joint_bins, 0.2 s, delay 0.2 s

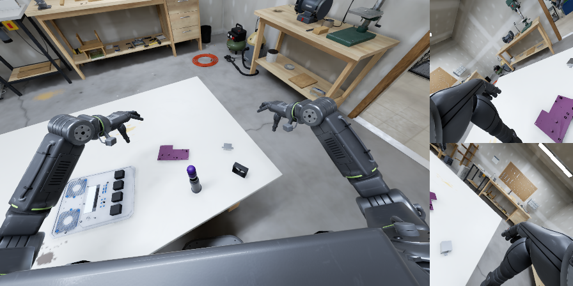R joints 17 47 -12 112 53 -61 1, 543 -265 1003, 23 11 -97, 88 41 26, 81, tips 13 -10 103, 18 89 104, 3 90 105, -11 90 102, -24 88 86. L joints 18 46 -11 112 52 -62 1, 543 255 1006, 23 -11 -97, -88 41 -25, 81, tips 13 10 103, 18 -89 104, 3 -90 105, -11 -90 102, -24 -88 86. Torso joints 790. Base. Head -6 54. Camera 128 -13 1450, 58 -6 -81, -10 -99 0

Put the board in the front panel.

128 128 128 129 127 127 129 255 128 128 128 128 128 128 128 128 128 128 128 128 128 128 128 127 128 129 128 129 129 127 255 128 128 128 128 128 128 128 128 128 128 128 128 128 128 128 128 130 120 126 128 128
